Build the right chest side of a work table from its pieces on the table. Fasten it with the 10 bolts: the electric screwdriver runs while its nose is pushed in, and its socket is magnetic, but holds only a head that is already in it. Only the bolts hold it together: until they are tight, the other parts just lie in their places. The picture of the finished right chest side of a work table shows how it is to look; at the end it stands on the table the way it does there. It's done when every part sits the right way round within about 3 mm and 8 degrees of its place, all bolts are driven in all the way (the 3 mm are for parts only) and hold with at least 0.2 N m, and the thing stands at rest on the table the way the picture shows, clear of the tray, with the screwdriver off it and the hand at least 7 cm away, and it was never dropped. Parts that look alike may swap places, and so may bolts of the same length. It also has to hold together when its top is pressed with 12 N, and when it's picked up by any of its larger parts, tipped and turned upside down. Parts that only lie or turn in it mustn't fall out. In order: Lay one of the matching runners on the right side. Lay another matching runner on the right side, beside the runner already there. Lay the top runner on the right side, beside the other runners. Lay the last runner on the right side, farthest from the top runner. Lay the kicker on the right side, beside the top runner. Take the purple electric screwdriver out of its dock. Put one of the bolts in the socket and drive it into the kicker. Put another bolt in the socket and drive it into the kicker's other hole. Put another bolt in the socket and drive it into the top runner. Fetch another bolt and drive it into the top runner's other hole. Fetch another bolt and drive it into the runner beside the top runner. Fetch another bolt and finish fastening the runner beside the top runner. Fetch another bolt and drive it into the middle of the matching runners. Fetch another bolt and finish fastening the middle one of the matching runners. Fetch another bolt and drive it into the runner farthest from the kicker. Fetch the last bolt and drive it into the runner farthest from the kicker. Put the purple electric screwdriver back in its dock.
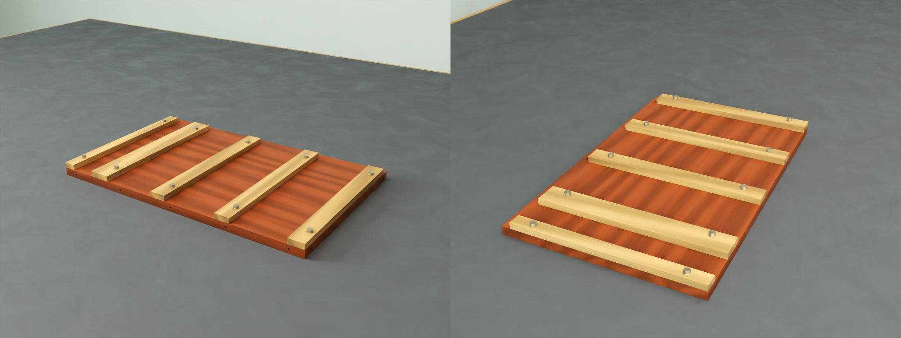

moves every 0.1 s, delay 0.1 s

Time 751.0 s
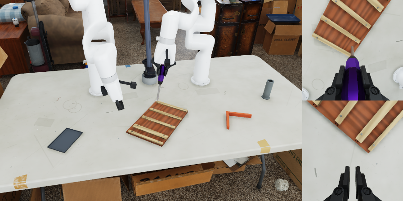C535 R456688503517599503518500402010e421580592 L512664545491599493401490488027e576581636

R462494492498500514500 L497507527502494493500
R472496494498500511500 L498507517501495496500
R481497496499500507500 L499507509501497498500
R490499499500500504500 L499506504501499499500
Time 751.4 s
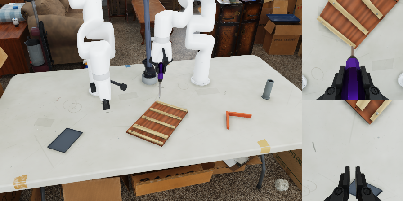C535 R444687501502600500518500402010e421580594 L511667554499600494402498481027e576582639

R496500499 L499504501
L499502500
hold
hold
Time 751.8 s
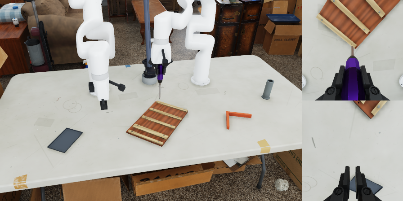C535 R442686500500600500518500402010e421580594 L511669554499600495402498481027e576582638

hold
hold
hold
hold
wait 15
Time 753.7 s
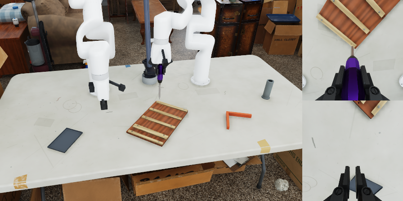C535 R442686500500600500518500402010e421580594 L511669554499600495402498481027e576582638

hold
hold
hold
hold
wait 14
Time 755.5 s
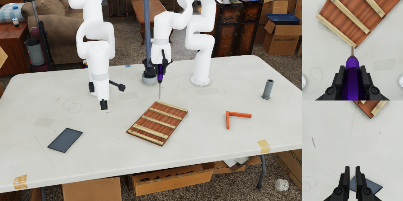C535 R442686500500600500518500402010e421580594 L511669554499600495402498481027e576582638

L500500500
L501501499
L502503498
L502504498
L502504499
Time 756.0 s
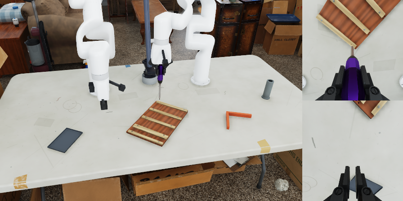C535 R442686500500600500518500402010e421580594 L511670554499600495402498481027e576582638

L502503499
L501502499
L501502500
L500503501
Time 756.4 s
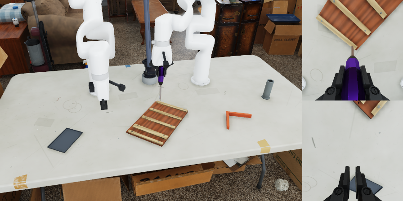C535 R442686500500600500518500402010e421580594 L512671553499600495402498481027e576581637

L500503501
hold
L500500500
L500500500
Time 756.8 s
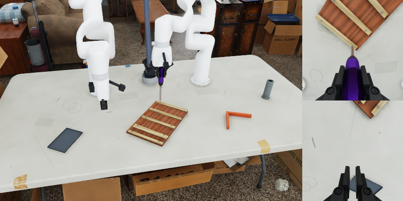C535 R442686500500600500518500402010e421580594 L512673553499600495402498481027e576581637

L500501500
L500501499
L500501500
L500501500
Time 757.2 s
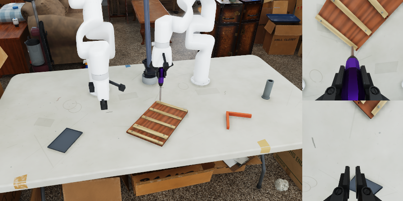C535 R442686500500600500518500402010e421580594 L512673553499600495402498481027e576581636

L500501500
L500501500
L500501500
hold
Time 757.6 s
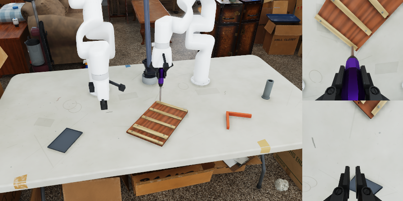C535 R442686500500600500518500402010e421580594 L512674553499600495402498481027e575581636

L500500500
hold
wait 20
L500501500
L500503500
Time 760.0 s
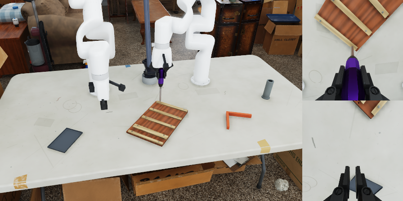C535 R442686500500600500518500402010e421580594 L512674553499600495402498481027e575581636

L500505500
L500505500
L500506500
hold
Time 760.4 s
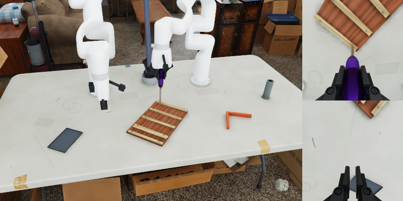C535 R442686500500600500518500402010e421580594 L512676553500600495402499481027e575581635

hold
L501505500
hold
hold
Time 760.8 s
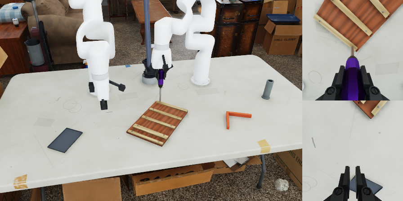C535 R442686500500600500518500402010e421580594 L512676553500600496402499481027e575581635

hold
hold
hold
hold
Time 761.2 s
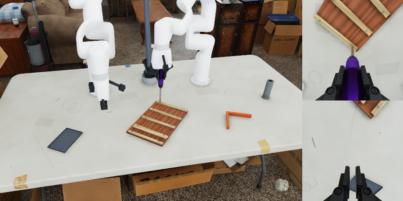C535 R442686500500600500518500402010e421580594 L512676553500600496402499481027e575581635

hold
hold
L500505500
hold
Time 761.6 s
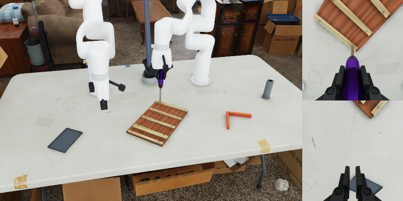C535 R442686500500600500518500402010e421580594 L512676553500600496402499481027e575581635

hold
hold
hold
hold
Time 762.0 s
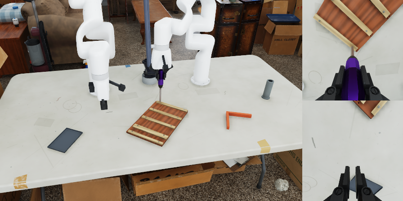C535 R442686500500600500518500402010e421580594 L512676553500600496402499481027e575581634

hold
L501505501
hold
hold
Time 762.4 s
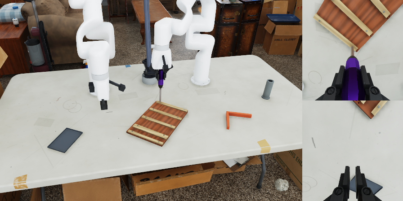C535 R442686500500600500518500402010e421580594 L512676553500600496402499481027e575581635

L500504500
hold
hold
L501505500
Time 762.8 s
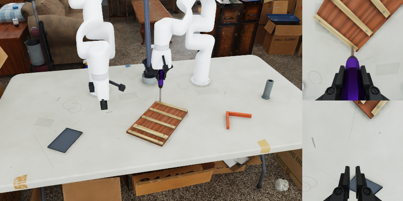C535 R442686500500600500518500402010e421580594 L512676553500600496402499481027e575581634

hold
hold
hold
hold
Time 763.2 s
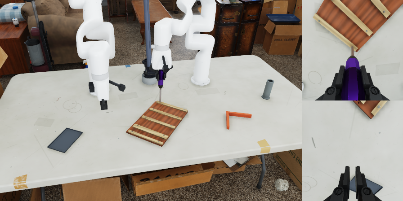C535 R442686500500600500518500402010e421580594 L512677553500600496402499481027e575581634

hold
hold
hold
L500505500
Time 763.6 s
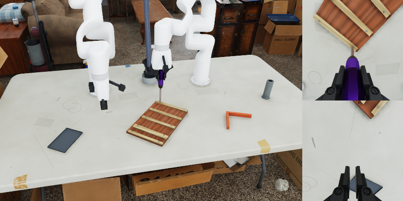C535 R442686500500600500518500402010e421580594 L512677553500600496402499481027e575581634

hold
L501504500499500500500
L501504501
hold
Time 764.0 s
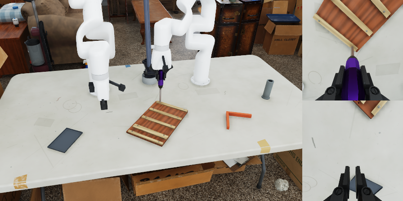C535 R442686500500600500518500402010e421580594 L512677553500600496402499481027e575581634

hold
hold
L501505500
hold
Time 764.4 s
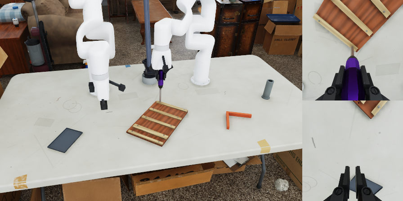C535 R442686500500600500518500402010e421580594 L512677553500600496402499481027e575581634

hold
hold
hold
L501505500
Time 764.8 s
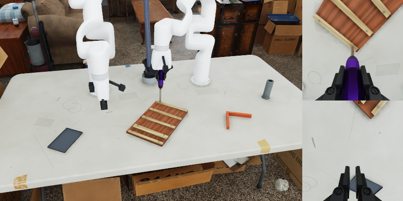C535 R442686500500600500518500402010e421580594 L512677553500600495402499480027e575581634

hold
hold
hold
hold
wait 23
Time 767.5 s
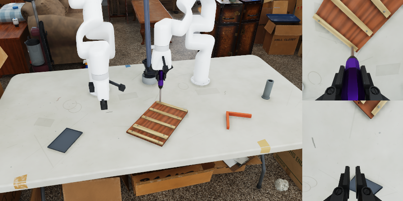C535 R442686500500600500518500402010e421580594 L512677553500600496402499481027e575581634

hold
hold
hold
hold
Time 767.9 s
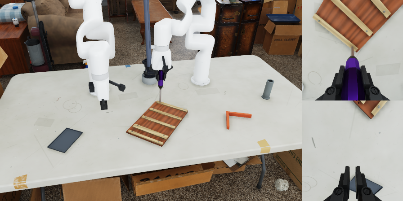C535 R442686500500600500518500402010e421580594 L512677553500600496402499481027e575581634

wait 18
L501503501
L500500501
L501497501499500501500
L505498502499500504500
L509499502499500507500
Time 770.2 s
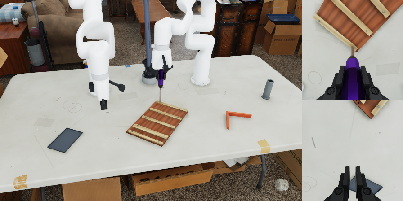C535 R442686500500600500518500402010e421580594 L513676553497600494402496481027e576581637

L513499503498500510500
L516500503497500511500
L519501503497500513500
L520503503498499513500
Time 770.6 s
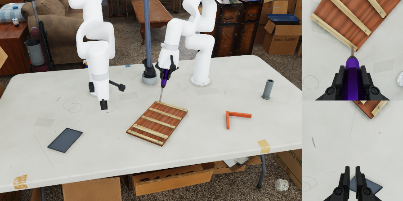C535 R442686500500600500518500402010e421580594 L518677555483598492404481481027e580584645

L521504504497499514500
L519502504497500513500
L511492502
L503479500
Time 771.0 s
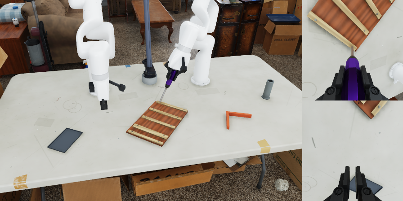C535 R442686500500600500518500402010e421580594 L527677556464592488409462482027e589589655

L502465499501500498500
L508458500501500498500
L523461501501500497500
L537472504501500496500
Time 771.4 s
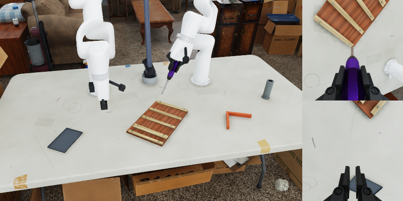C535 R442686500500600500518500402010e421580594 L531662556467593488408465482027e590593663

L545481506501500496500
L550486506501500496500
L550491506502500496500
L551491506502500496500
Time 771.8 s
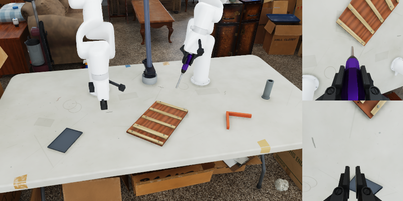C535 R442686500500600500518500402010e421580594 L552656559471595489407469482027e589600671

L550491505501500495500
L551491505501500495500
L551491505502500495500
L551489505502499496500
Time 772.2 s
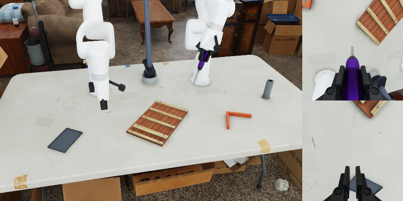C535 R442686500500600500518500402010e421580594 L573652561476597490405475482027e586602673

L549490506501499496500
L548489505501500496500
L551488505501500495500
L552489505502500495500e501491490
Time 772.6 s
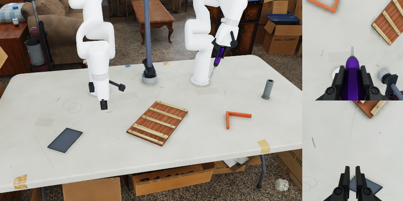C535 R442686500500600500518500402010e421580594 L594647563481598491404480481027e583600672

L550490504502500496500
L549492504502500496500
L551491506501499495500
L552492507501499495500
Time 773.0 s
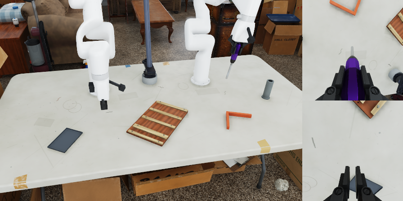C535 R442686500500600500518500402010e421580594 L615644565486599493403485481027e584596667

L550491506501500496500
L549491505501500496500
L550490506501500496500
L550491507501500496500e509490483
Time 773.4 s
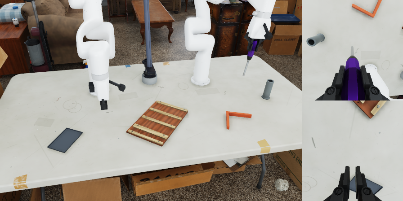C535 R442686500500600500518500402010e421580594 L637640567492599494402491481027e585591660

L550491506501500496500
L550491505501500496500
L548494504501500496500
L548501504500499496500
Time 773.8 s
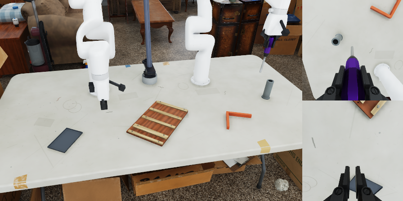C535 R442686500500600500518500402010e421580594 L656637570496600495402495481027e588588653

L536521503500500497500
L525539503500500497500
L512551501e504500498
L503551500
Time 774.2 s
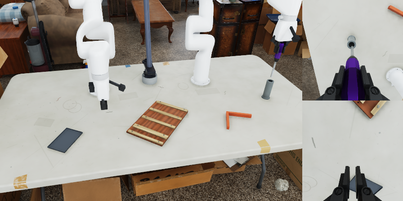C535 R442686500500600500518500402010e421580594 L671648571500600495402499480027e591585645

L498552500
L497545500
L497535500
L497523500
